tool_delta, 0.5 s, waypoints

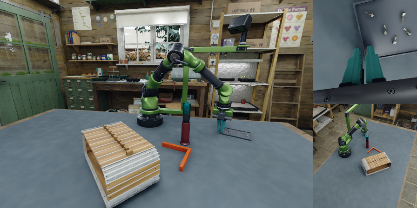R 357 343 734, 5 100 7, 84 0 -54, 11. Camera 366, 0 26 97, 100 0 0

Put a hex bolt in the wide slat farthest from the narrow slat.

R534541482500513504513
